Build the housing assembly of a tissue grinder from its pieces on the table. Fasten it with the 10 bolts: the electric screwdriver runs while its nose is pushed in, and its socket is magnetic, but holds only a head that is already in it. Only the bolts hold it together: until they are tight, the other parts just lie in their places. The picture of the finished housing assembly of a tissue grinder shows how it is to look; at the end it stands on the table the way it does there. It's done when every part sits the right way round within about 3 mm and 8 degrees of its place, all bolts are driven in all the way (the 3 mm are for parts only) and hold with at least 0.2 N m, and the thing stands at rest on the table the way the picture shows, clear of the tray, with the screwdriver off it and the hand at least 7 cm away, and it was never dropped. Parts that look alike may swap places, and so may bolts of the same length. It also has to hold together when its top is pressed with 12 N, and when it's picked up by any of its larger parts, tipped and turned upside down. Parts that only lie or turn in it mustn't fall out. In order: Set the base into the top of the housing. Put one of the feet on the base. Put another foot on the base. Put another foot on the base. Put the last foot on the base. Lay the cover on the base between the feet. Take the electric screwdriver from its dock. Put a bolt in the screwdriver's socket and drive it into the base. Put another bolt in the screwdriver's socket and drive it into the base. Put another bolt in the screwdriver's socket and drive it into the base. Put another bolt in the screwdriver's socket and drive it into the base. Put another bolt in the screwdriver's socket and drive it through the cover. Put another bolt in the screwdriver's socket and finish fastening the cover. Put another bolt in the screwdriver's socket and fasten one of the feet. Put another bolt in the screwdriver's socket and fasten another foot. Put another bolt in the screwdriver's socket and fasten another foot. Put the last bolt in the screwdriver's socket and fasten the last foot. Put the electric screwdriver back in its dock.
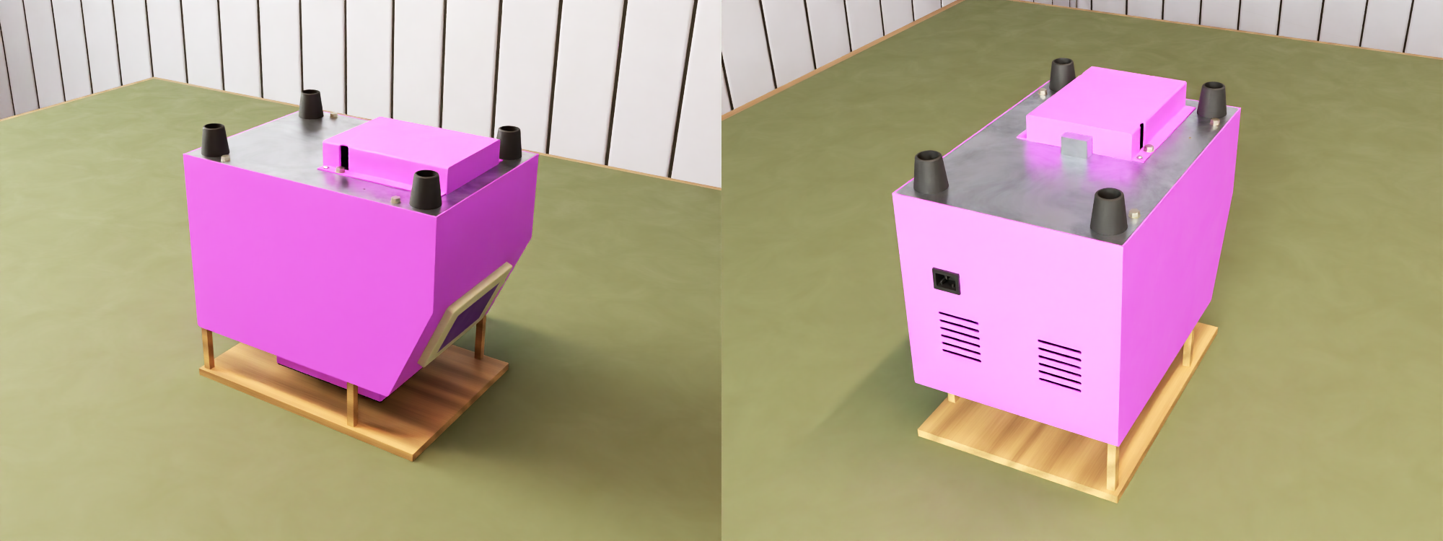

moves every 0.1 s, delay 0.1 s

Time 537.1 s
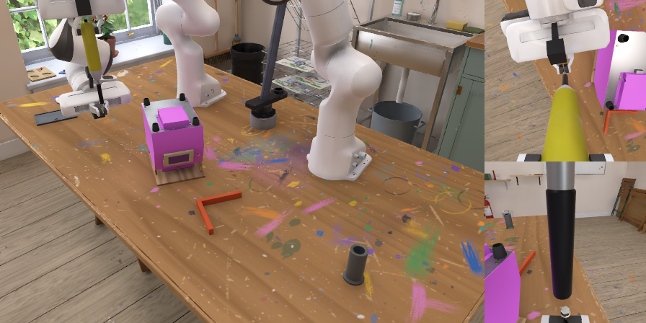C532 R401626520550516415414500449002e429528621 L401571520501600499593499536033e520534519

R501493500
R501494500
R501497500
R500497500
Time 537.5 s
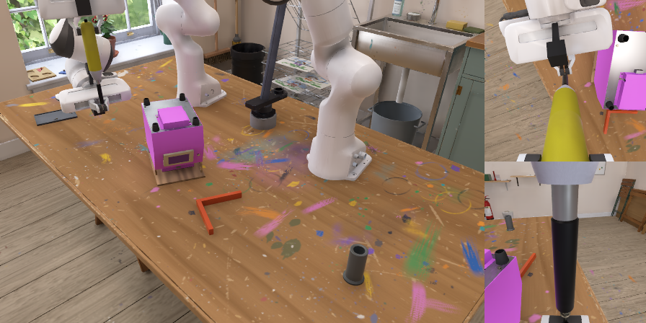C532 R402624520550516415414500449002e430527623 L401571520501600499593500536033e520534519

R500497500
R500496500
L500499500500499500500
R500498500 L500500500500497500500
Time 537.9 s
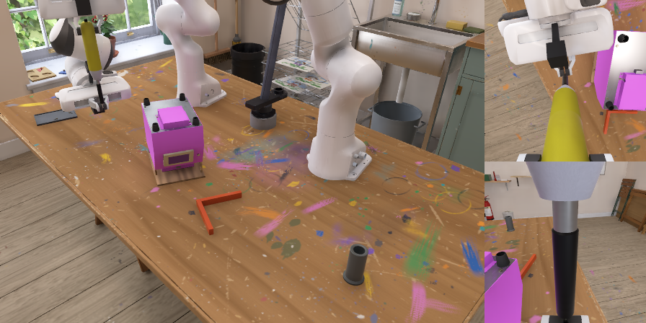C532 R402623520550516415414500449002e430526623 L401571521501600499593499536033e520534519

L500501500500493500500
R500498500 L500500499500485500500
L500500499500476501500
R500498500 L500500499500469501500
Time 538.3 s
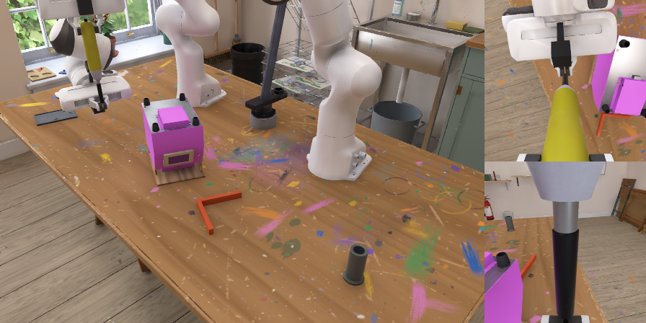C532 R402622520550516415414500449003e430526624 L401571520501600499588499548033e520534519

L500500499500465500500
R500498500 L500499499500463500500
L500500499500463501500
L500500500500463501500
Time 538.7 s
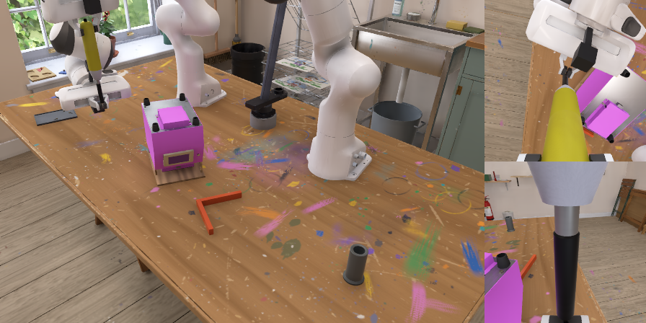C532 R402622520550516415414500449002e430526624 L401571520501600500553499585033e520533520

L499499499500463500500
R500499499 L499499499500463500500
L499500499500462500500
L500500499499462500500
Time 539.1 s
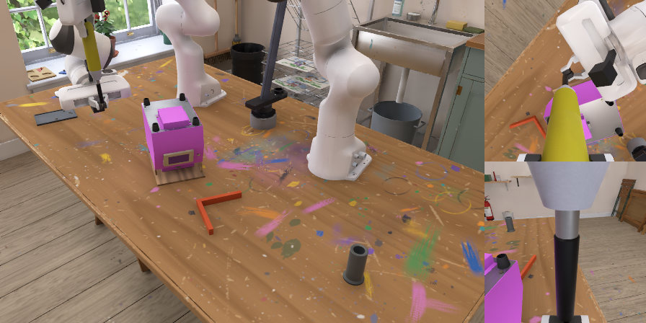C532 R402622520550516415414500449002e430526624 L401571520501600501498499600033e519533521

R501499500 L500500499500463500500
R501499500 L500500498500463500500
L499500499500463500500
R500500500 L499500500499466500500
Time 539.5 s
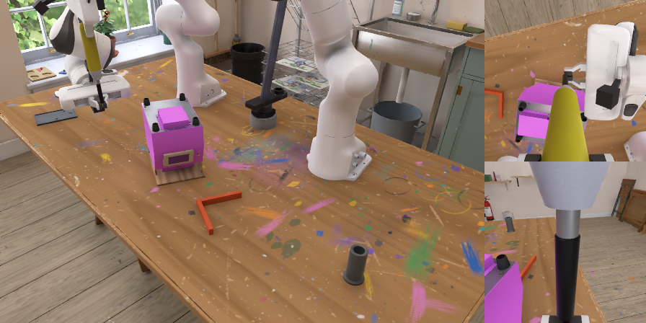C532 R402622519550516415414500449002e430526624 L401571519501600502444499583033e519534522

L499500500499471501500
L499500500500478501500
L499499499500487501500
L499499499500498501500
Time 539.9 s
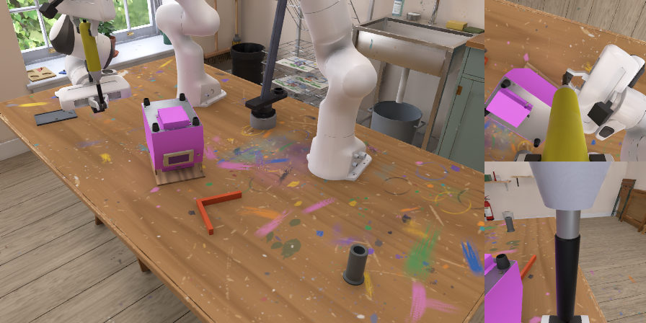C532 R402622519550516415414500449002e430526624 L401571519501600501414500550033e519534523

L499499500499508501500
L499500500499515501500
L499500500500517501500
L499500500500516501500
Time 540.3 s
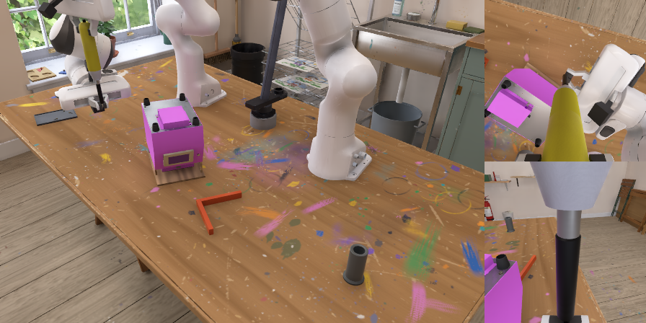C532 R402622519550516415414500449002e430526624 L401571519501600501418501557033e519534523

L499500500500513501500
L500499500500508501500
L500499500500504501500
hold
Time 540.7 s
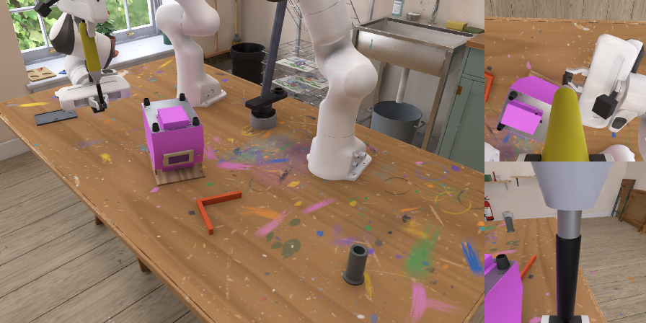C532 R402622519550516415414500449002e430526624 L401571519502600501431500572033e518534522

hold
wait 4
R501500500500500500509
hold
hold
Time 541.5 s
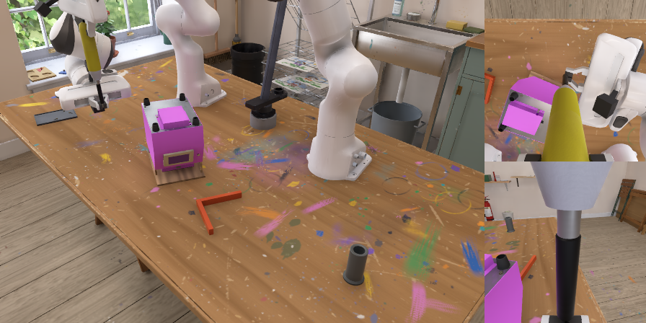C532 R402622519550516415414500449002e430526624 L401571519502600501431500573033e518534522

hold
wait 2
R499502500
R499505499
R500508500
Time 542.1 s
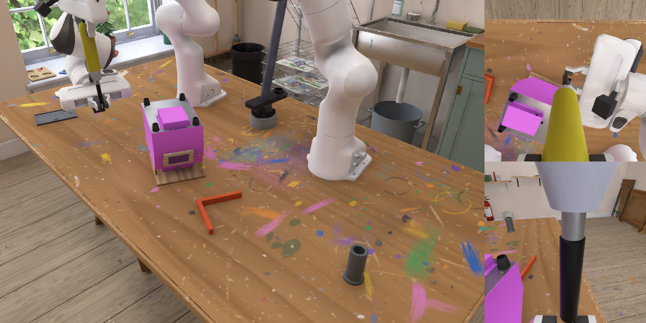C532 R402622519550516415414500449011e430526624 L401571519501600501431500573033e519534522

R501509500
R500508500
R500504500
hold
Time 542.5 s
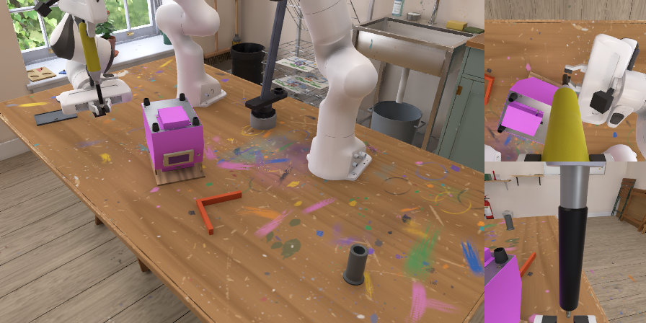C532 R402625519550516415414500449011e429528621 L401571519501600501431500573033e519534522

hold
hold
hold
hold
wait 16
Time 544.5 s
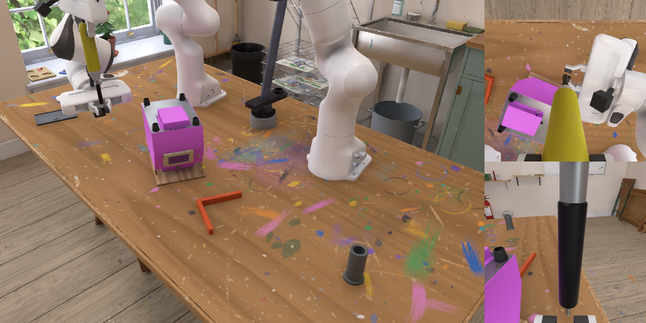C532 R402625519550516415414500449011e429528621 L401571519501600501431500573033e519534522

hold
hold
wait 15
R498501504 L500498500500506500500
R494503509500500500504 L500496501500514500500
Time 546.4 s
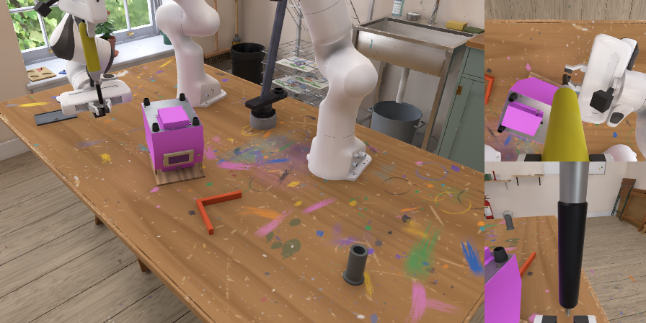C532 R402625519550516415414500449011e429528621 L401571519501600501431500573033e519534522

R489506516 L501495502500521500500
R486508523501500501500 L503495504500526501500
R482510527504500502500 L506497508500530500500
R480510528507500504500 L510500512500532500500
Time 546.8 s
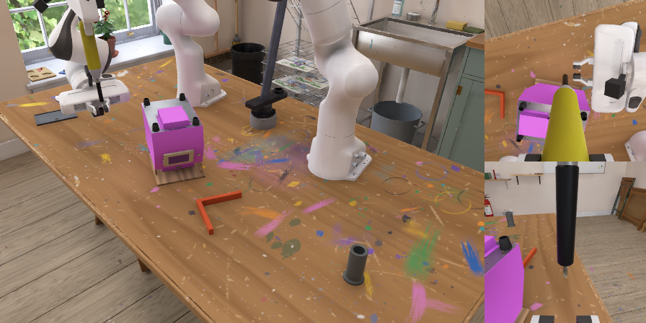C532 R398628526550517415414500449015e427527623 L401570520501600501456499590033e519533522

R476514533511500506500 L515503518500533500500
R472518540513500508500 L519502522500532500500
R470522543514500508500 L523501529500526500500
R469522542515500508500 L527503534500517500500
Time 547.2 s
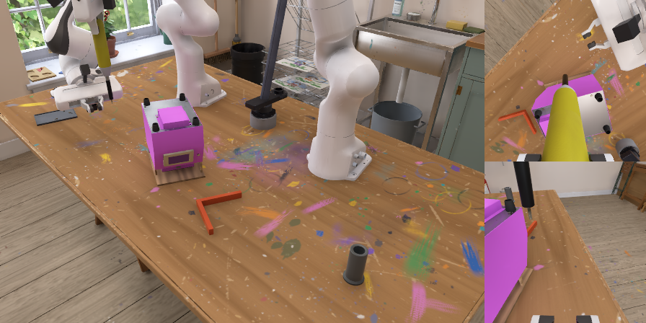C532 R388634540548532418414500449015e426526627 L407571527501600501504499600033e526528523

R468521542516500509500 L529505537500509500500
R467521544516500509500e498500502 L529506536
R467521544516500509500 L525507530500501500500
R468520543515500509500 L520508523
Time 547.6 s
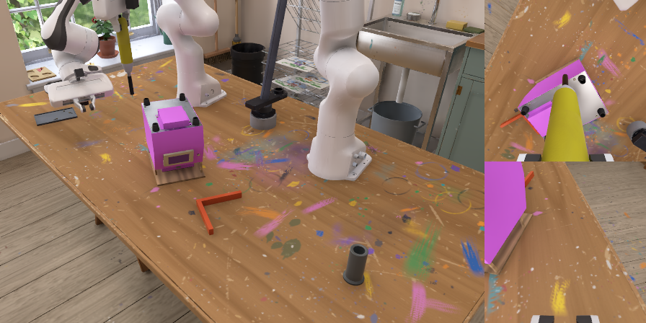C532 R375643559542555428414501450015e424525630 L419574542501600500521500598033e538522528

R468518542515501509500 L513507515500500499500
R467518542516501509500 L506503508
R467518541516500509500
R466519543515501509500
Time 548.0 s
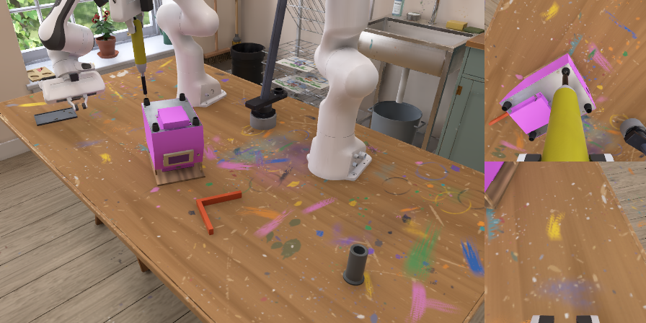C532 R361651578534574442413501450015e422526630 L425577549501600500521500598033e544519530

R467519544515501509500 L500499500
R469520545516501509500
R470520544516500509500e492512484
R469518544515500509500 L500498500500501500500
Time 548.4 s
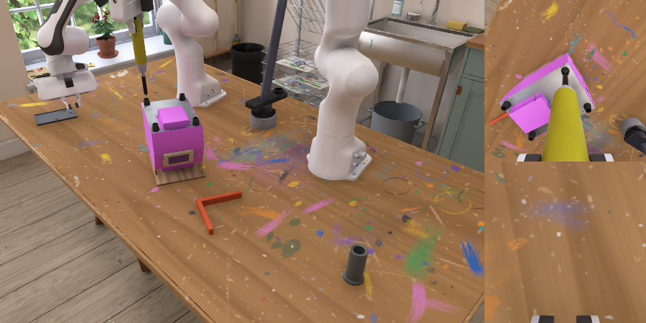C532 R348659597524589460413501452015e418529627 L426577549501600500521500598033e544519530

R468517544515501510500
R467518545515501510500
R469519543515501509500
R469517541514501509500
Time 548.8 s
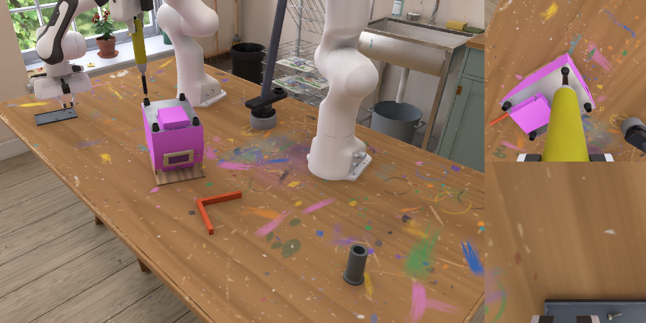C532 R334666616511597480412501452015e413535620 L426577549501600500522500598033e544519530

R474513534512501508500e489521483
R480509524509500506500
R488505513506500504500 L500499500
R494502506
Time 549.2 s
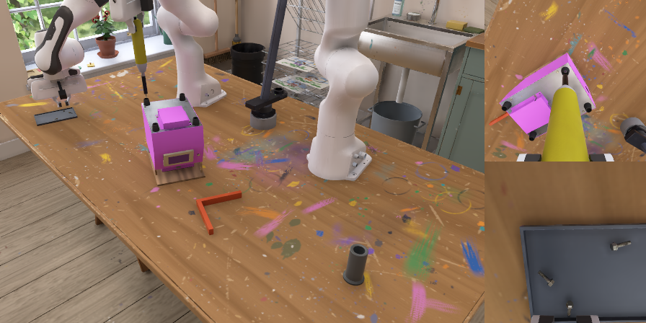C532 R324672631501600497412500453015e407543614 L426577549501600500522500598033e544519530

R499501501
hold
hold
hold
hold
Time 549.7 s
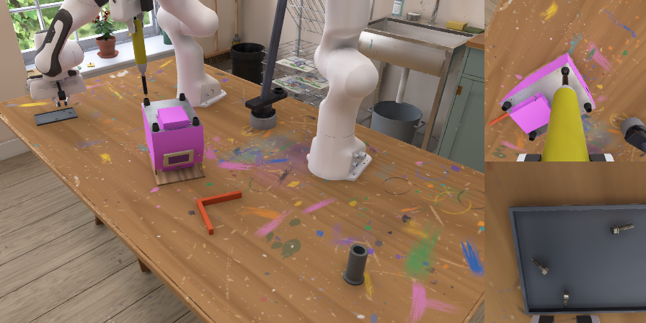C532 R322673632500600500412499453015e407545613 L426577549501600500522500598033e544519530

hold
hold
hold
hold
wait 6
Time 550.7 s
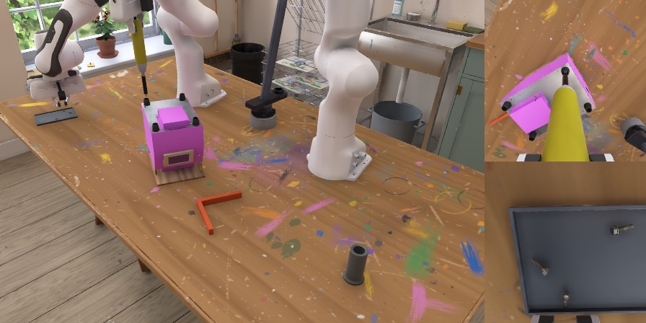C532 R322673632500600500412499453015e407545613 L426577549501600500522500598033e544519530

hold
hold
hold
hold
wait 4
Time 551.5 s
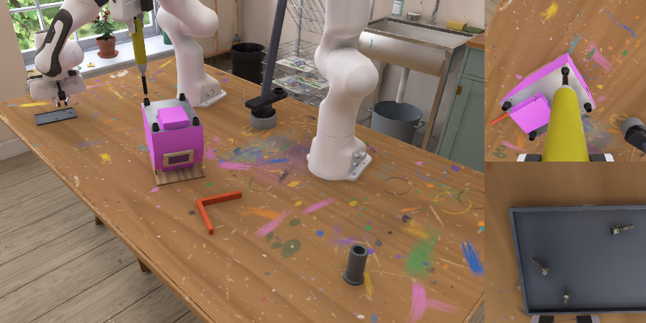C532 R322673632500600500412499453015e407545613 L426577549501600500522500598033e544519530

hold
hold
hold
hold
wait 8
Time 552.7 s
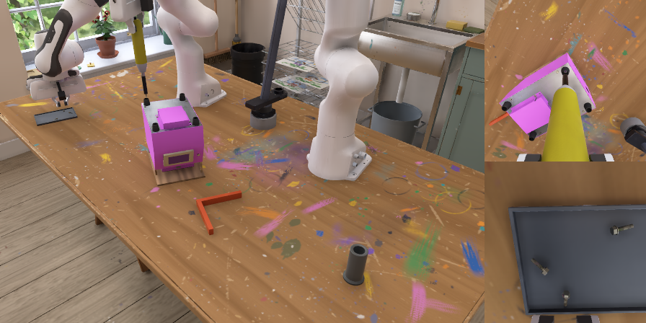C532 R322673632500600500412499453015e407545613 L426577549501600500522500598033e544519530

hold
hold
hold
hold
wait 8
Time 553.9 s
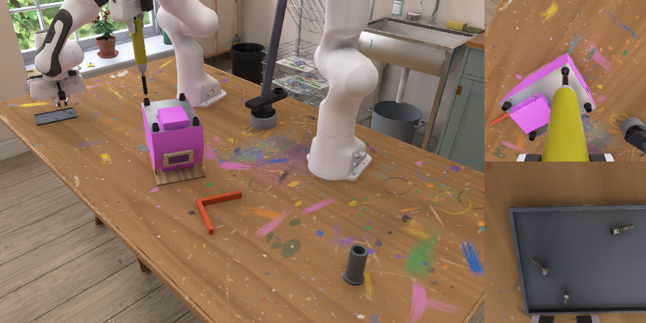C532 R322673632500600500412499453015e407545613 L426577549501600500522500598033e544519530

hold
hold
hold
hold
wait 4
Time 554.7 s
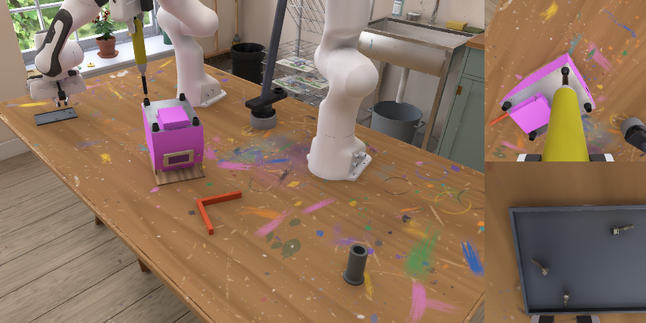C532 R322673632500600500412499453015e407545613 L426577549501600500522500598033e544519530

hold
hold
hold
hold
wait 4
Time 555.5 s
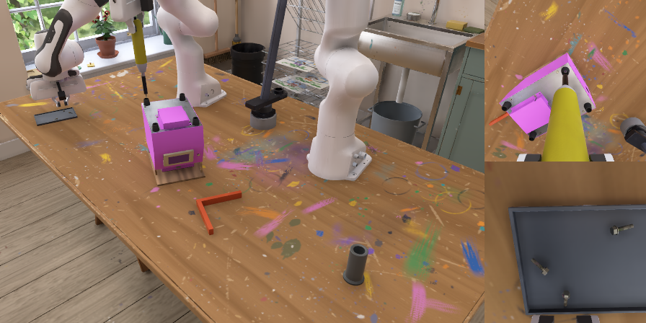C532 R322673632500600500412499453015e407545613 L426577549501600500522500598033e544519530

hold
hold
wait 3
R500500500500500500497
R500500500500500500508
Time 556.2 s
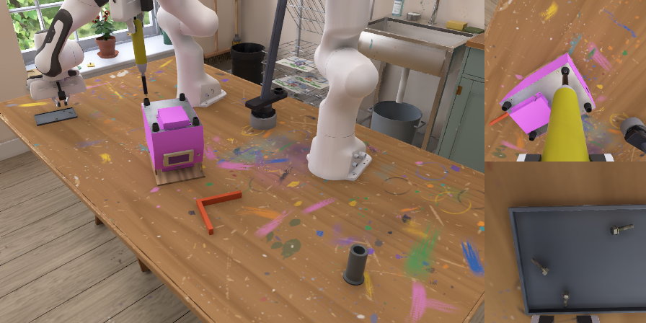C532 R322673632500600500412499453015e407545613 L426577549501600500522500598033e544519530

R501501499
R501503500500501500500
R500505500500502500500
R499507501500503500500
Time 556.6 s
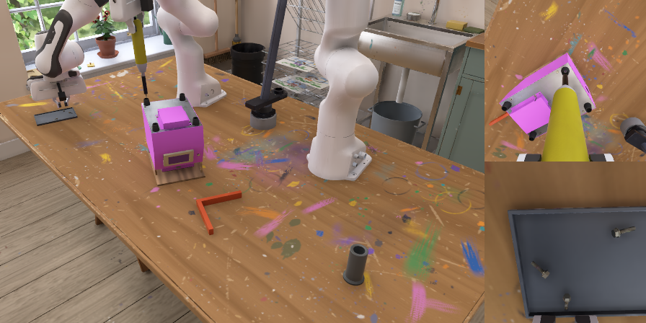C532 R323674632500600500411500454013e407545613 L426577549501600500522500598033e544519530

R499507500500503500500
R500508500
R500507499500501500500
R500506499
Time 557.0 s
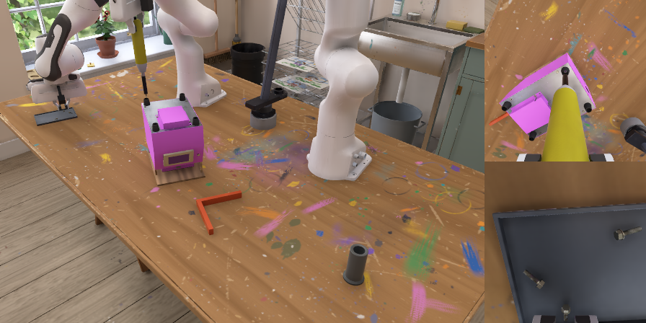C532 R322677632500600500410500457013e405547612 L426577549501600500522500598033e544519530

R500504499
R500503500
R499502501
hold
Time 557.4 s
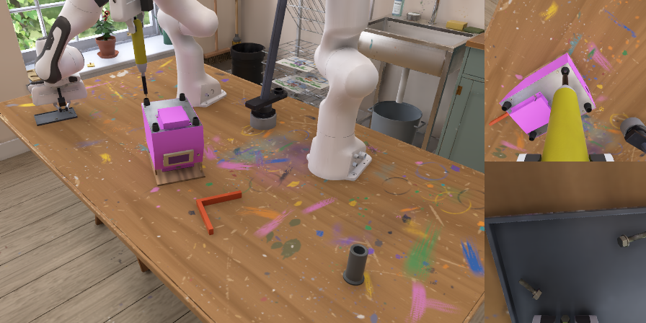C532 R322678632500600500409500458013e404548612 L426577549501600500522500598033e544519530

R500501500
R500500500500500500497
R500500500500500500496
R500500500500500500508
R500501500500500500497
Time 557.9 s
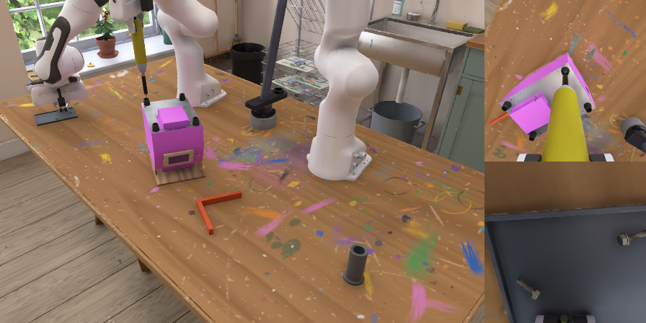C532 R322679632500600500409500457009e404549612 L426577549501600500522500598033e544519530

hold
R500500500500500500497
R500500500500500500497
hold
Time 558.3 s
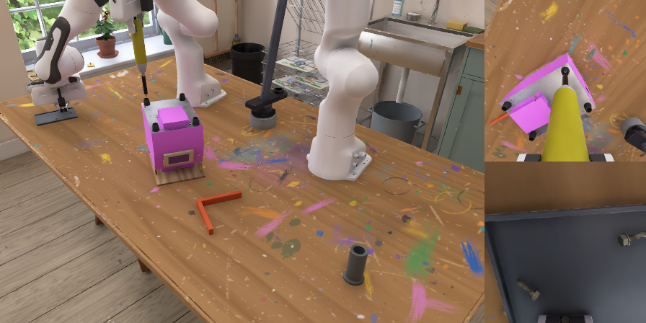C532 R322679632500600500409500458007e404549612 L426577549501600500522500598033e544519530

hold
hold
hold
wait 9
R500499500
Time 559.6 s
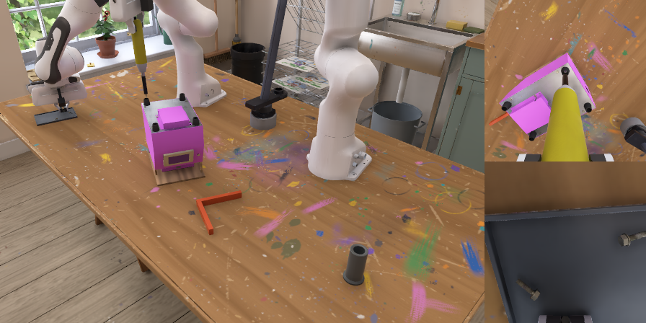C532 R322679632500600500409500458006e404549612 L426577549501600500522500598033e544519530

R500498500
R500497499
R502498496
R503499493
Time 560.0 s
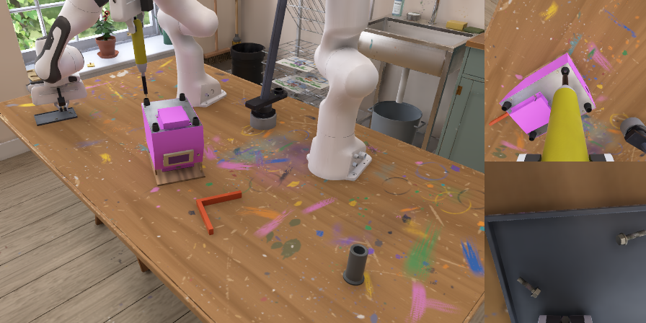C532 R322678632500600500409500458006e404548612 L426577549501600500522500598033e544519530

R502500494 L499500501
R501501497 L499502501
R500501499 L499504501
R500501499500500500505 L499505500
